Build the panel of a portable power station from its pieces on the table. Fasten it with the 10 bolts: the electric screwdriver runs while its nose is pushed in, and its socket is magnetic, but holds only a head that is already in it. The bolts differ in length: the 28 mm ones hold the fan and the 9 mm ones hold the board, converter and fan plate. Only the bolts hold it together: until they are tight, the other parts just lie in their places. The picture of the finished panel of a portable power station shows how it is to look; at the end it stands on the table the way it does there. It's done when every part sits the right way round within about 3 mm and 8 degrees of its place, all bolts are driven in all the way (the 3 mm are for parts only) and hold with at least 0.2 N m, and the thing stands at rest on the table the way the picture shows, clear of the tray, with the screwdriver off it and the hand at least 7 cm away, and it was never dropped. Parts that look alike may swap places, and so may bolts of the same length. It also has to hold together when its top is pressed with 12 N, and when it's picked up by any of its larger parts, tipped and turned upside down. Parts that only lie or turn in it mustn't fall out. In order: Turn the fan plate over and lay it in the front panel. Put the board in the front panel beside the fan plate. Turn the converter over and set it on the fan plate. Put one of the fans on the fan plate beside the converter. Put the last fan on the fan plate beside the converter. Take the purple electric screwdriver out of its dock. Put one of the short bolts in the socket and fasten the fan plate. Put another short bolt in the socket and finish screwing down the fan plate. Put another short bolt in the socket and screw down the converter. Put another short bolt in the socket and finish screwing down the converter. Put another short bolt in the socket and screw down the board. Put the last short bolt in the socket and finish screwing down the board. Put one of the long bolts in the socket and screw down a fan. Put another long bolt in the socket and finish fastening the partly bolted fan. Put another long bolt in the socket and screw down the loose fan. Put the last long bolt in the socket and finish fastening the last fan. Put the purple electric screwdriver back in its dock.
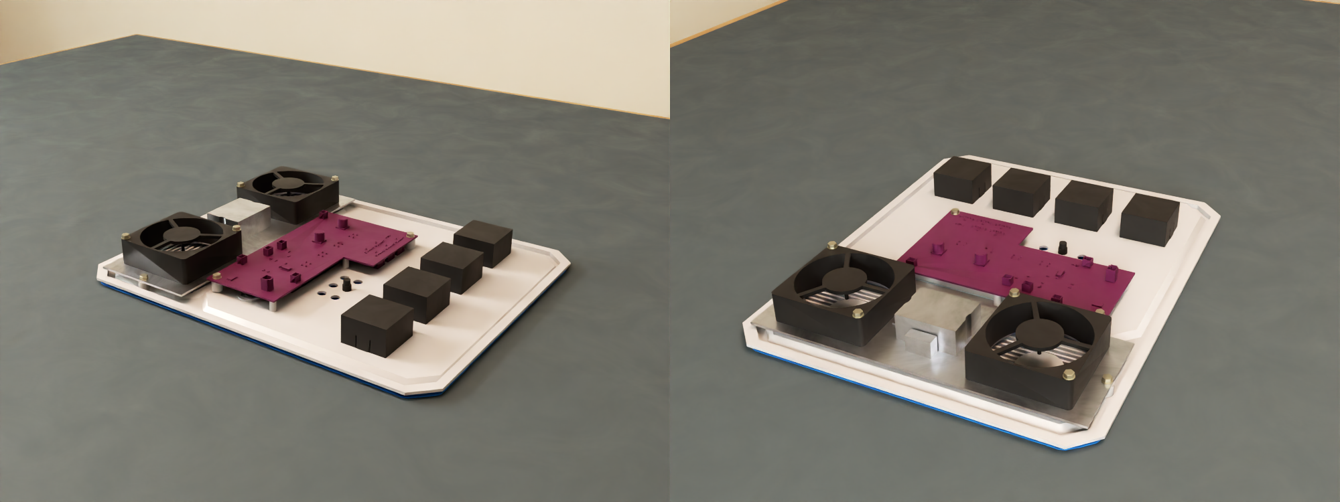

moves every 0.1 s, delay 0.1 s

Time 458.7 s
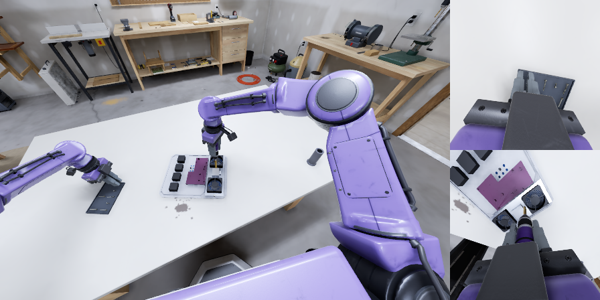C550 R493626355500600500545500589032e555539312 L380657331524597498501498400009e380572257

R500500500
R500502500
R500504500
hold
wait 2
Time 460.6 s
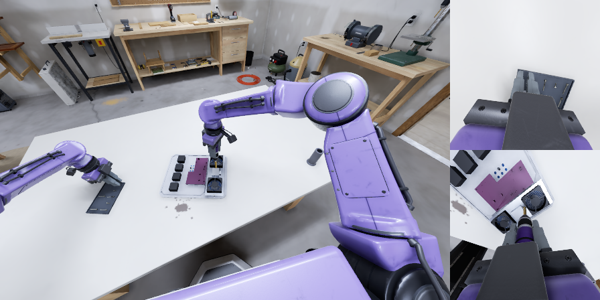C550 R493629356500600501545500589032e555540313 L380657331524597499501498400009e380572257

hold
hold
Re489491493
hold
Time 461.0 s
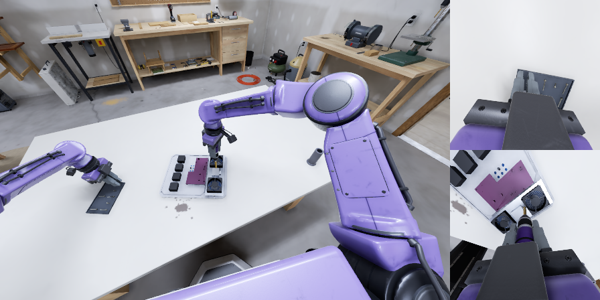C550 R492629356500600501545500589032e555540313 L380657331524597499501498400009e380572257

R500505500
hold
hold
hold
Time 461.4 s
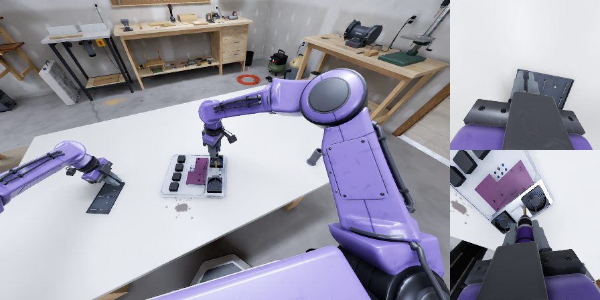C549 R493629356500600501545499589032e552538311 L380657331524597499501498400009e380572257

hold
R500505500
hold
hold
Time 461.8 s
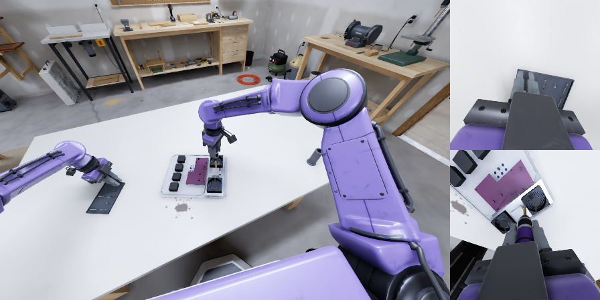C549 R492629356500600500545500589032e552538311 L380657331524597499501498400009e380572257

hold
R501505500
hold
hold
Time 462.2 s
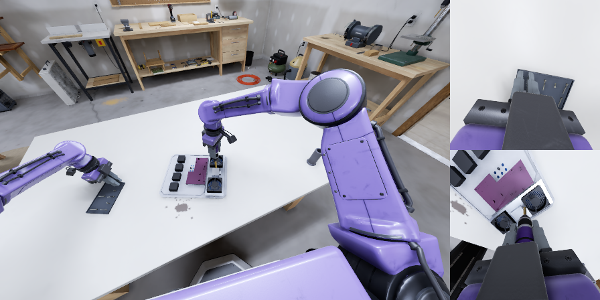C550 R492629356500600500545500589032e552538311 L380657331524597499501498400009e380572257

hold
R500505500
hold
hold
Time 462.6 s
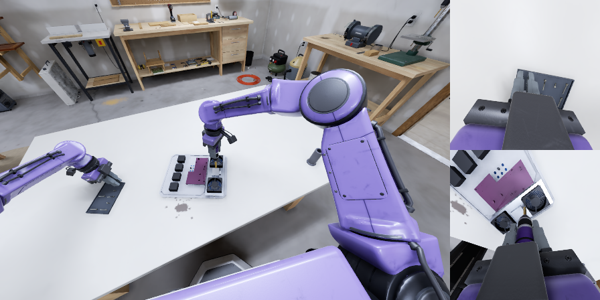C549 R493629356500600501545500589032e552538311 L380657331524597499501498400009e380572257

R500505500
hold
hold
hold
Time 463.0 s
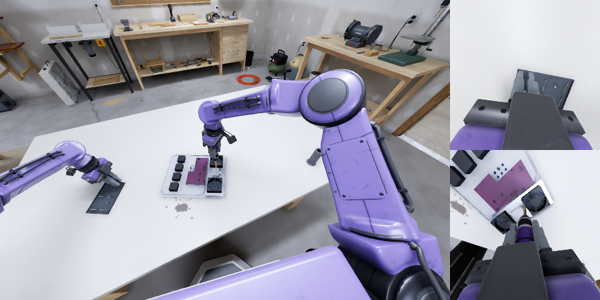C549 R492630356500600501545499589032e552538311 L380657331524597499501498400009e380572257

R501505500
hold
hold
hold
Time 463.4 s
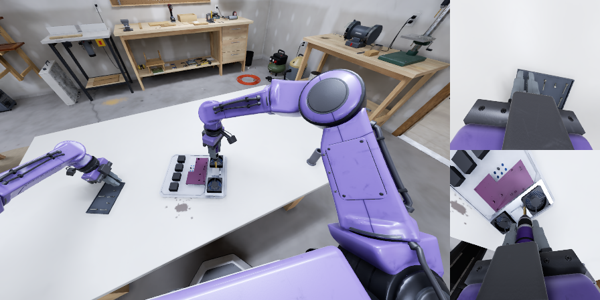C549 R493630356500600501545500589032e552538311 L380657331524597499501498400009e380572257

R500505500
hold
R500506500
hold
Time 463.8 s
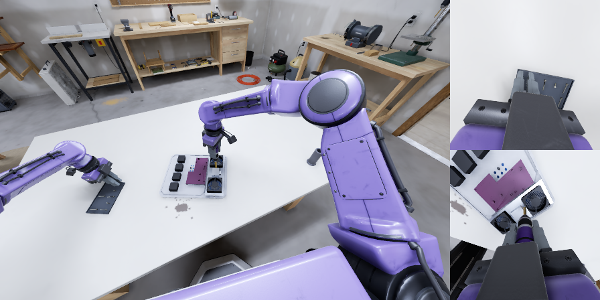C549 R492630356500600500545500589032e552538311 L380657331524597499501498400009e380572257

hold
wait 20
L500503501
L500508501500498500500
L500511501500497500500
